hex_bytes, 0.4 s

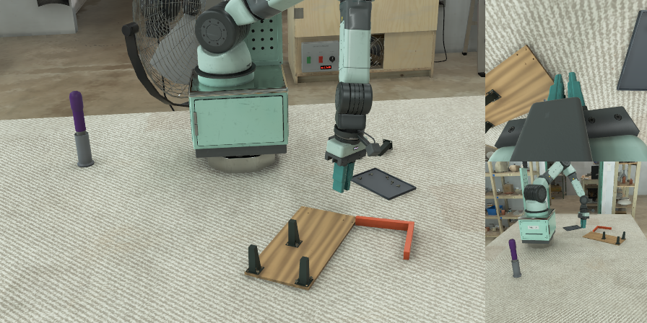R 203 781 1516, -11 99 2, 73 7 68, 11. Camera 840, -2 42 91, 100 4 0

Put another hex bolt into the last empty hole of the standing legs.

8E9CBC7C584A9BF520E16
